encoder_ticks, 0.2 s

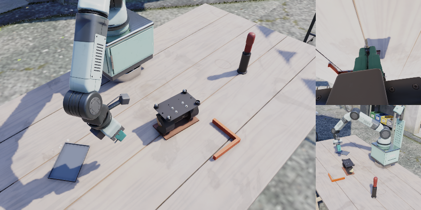R joints 34 55 -15 87 33 61 23, 400 -320 129, 0 40 -92, -100 0 0, 7. Camera 879 -612 814, -51 49 -71, 70 71 -1
2434,2679,1880,3036,2429,2745,2314,7

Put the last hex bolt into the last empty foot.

2411,2674,1915,3030,2436,2807,2332,0
